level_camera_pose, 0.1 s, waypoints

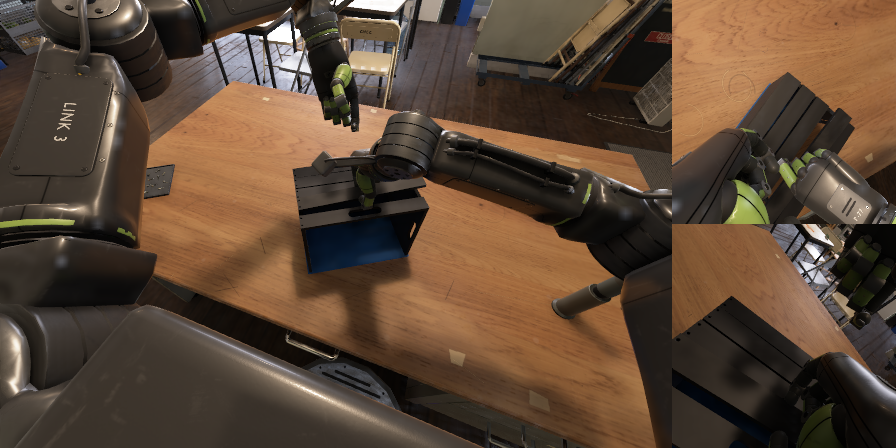R 52 387 360, 0 100 1, -20 -1 98, 16, tips 17 25 107, 17 66 108, 6 45 63, -10 43 56, -21 42 51. L 27 263 416, 14 46 -88, -30 -82 -48, 29, tips 16 -17 107, 16 -77 107, 6 -44 74, -10 -41 66, -21 -39 60. Base. Camera 595, 0 81 59, 100 0 0
R513597340500600501480499598016t500500500i500500500m500500500r500500500l500500500 L507566354514546412470418452029t500500500i500500500m500500500r500500500l500500500 B500500500

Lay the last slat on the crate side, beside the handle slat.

R512598339492600497480501598001t501505498i501493497l501499500 Li501500500l500500498 B500501500
